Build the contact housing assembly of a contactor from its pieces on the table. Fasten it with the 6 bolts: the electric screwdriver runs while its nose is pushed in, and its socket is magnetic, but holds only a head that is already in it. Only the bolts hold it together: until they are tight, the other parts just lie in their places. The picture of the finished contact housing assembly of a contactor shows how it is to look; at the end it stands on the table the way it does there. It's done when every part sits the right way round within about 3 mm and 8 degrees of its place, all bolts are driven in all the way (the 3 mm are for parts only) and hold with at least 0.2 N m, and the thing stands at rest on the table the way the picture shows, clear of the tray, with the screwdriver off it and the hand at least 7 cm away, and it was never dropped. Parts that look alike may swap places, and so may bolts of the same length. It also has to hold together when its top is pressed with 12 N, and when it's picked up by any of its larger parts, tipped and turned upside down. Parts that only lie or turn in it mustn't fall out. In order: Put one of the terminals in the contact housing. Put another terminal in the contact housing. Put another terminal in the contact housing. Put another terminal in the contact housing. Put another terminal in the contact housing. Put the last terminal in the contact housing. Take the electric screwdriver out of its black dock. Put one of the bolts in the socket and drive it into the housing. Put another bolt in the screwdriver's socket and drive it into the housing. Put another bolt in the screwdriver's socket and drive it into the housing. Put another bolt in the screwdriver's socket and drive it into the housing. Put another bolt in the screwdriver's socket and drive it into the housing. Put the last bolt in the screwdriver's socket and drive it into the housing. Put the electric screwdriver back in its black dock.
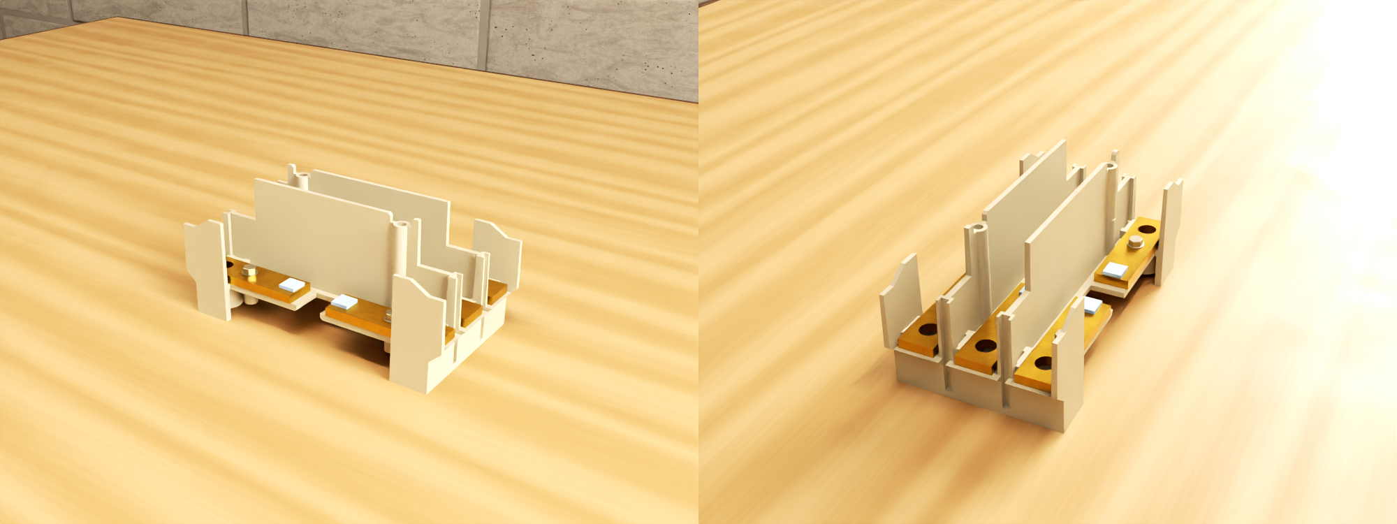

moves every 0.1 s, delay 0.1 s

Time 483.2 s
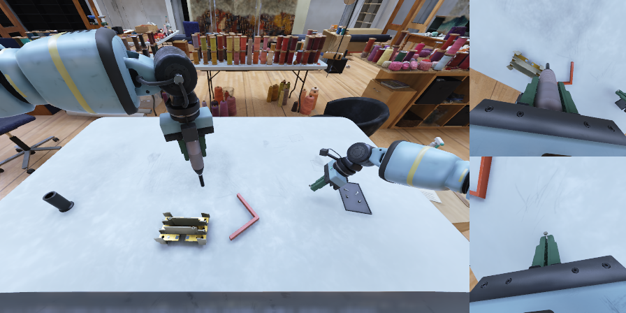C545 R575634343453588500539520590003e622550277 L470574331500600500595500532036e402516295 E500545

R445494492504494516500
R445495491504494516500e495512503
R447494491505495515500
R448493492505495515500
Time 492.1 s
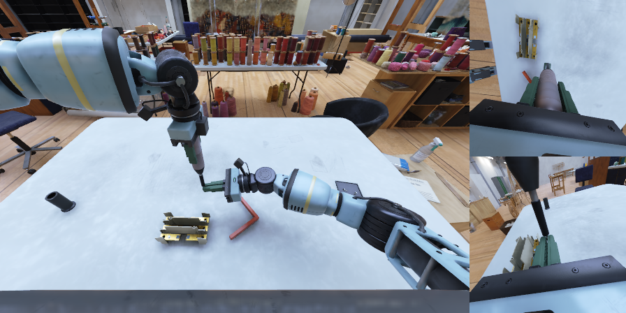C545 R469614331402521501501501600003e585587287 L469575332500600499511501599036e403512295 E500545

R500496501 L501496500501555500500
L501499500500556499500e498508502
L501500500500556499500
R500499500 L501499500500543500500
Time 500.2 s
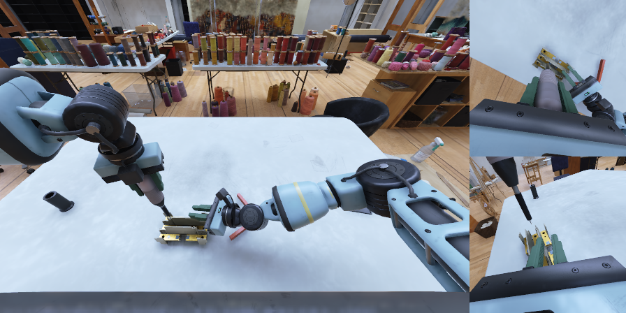C545 R461623313409534524526501597017e579567300 L443584308500600500595500532036e374522277 E500545

R500504500 L496525497
R500504500500500499500 L498524498e499508501
L499520498
L500514499
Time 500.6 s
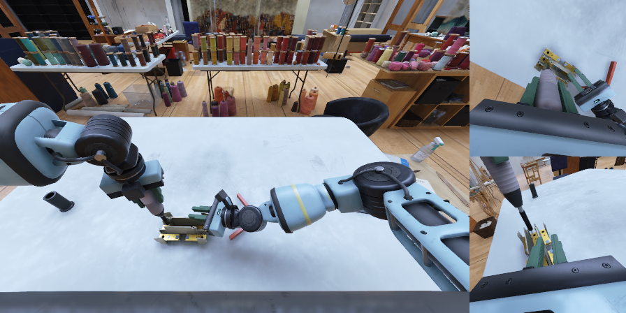C545 R460625314409534525526500596017e577569299 L441596307499600500595501532036e371528276 E500545

L501509500
L501504501
L500502500
L500500500
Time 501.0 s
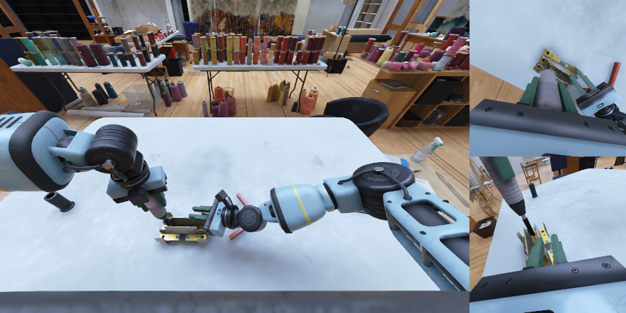C545 R460625314409534525526500596017e577569299 L441600307499600500595501532036e372530277 E500545

hold
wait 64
L500500501
hold
L500501500
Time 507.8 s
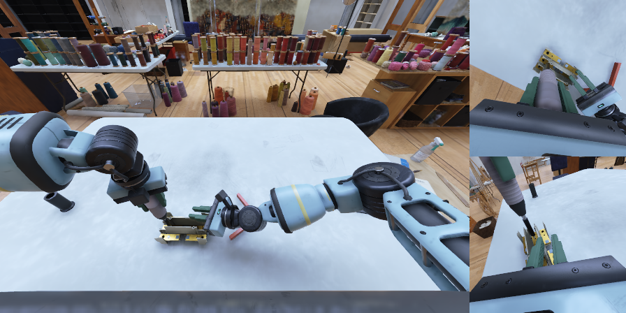C545 R460625314409534525526500596017e577569299 L441601307499600500595501532036e372530277 E500545

L500502500
L500502500
L500502500
L500501500
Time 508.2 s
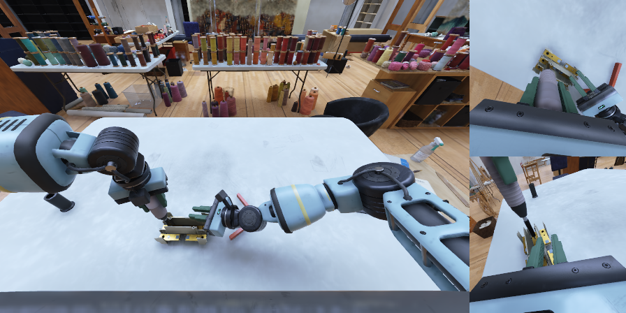C545 R460625314409534525526500596017e577569299 L441602307499600500595501532036e372531278 E500545

hold
hold
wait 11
L500501500
L501503500
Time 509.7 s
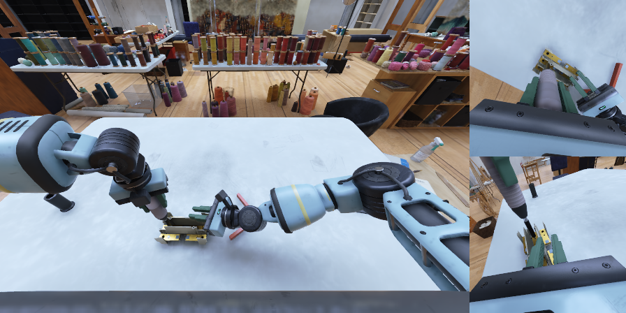C545 R460625314409534525526500596017e577569299 L441602307499600500595501532036e372531278 E500545

L501504500
L501505500
L500505500500500499500
L500506500
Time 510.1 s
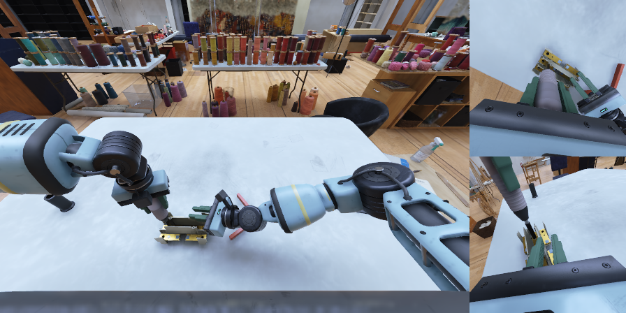C545 R460625314409534525526500596017e577569299 L441604307498600500595501532036e372532278 E500545

L500506500
hold
L499504500
hold
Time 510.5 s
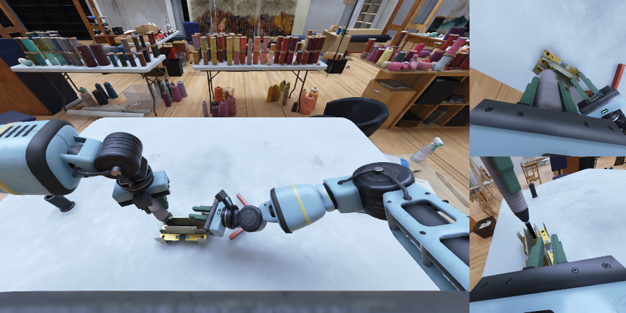C545 R460625314409534525526500596016e577569299 L441605307499600500595501532036e372532279 E500545

hold
L499504500
L500505500
hold
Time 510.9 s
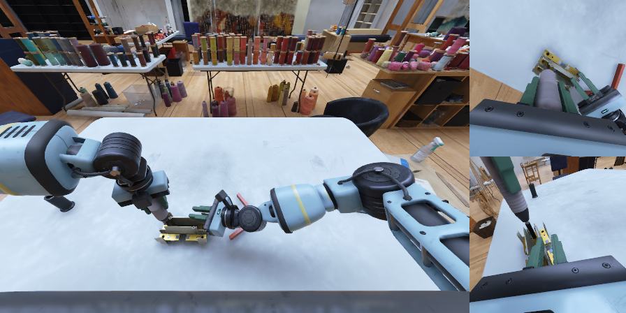C545 R460625314409534525526500596016e577569299 L441605307499600500595501532036e372532278 E500545

hold
hold
hold
L500505501
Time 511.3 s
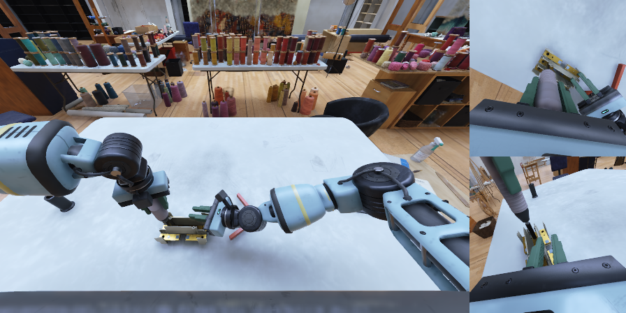C545 R460625314409534525526500596016e577569299 L441605307499600500595501532036e372533278 E500545

hold
hold
L500505500
hold
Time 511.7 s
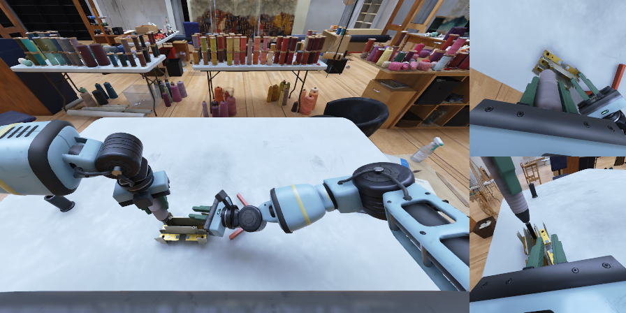C545 R460625314409534525527500596016e577569299 L441605307499600499595501532036e372533279 E500545

hold
L499505500
hold
hold
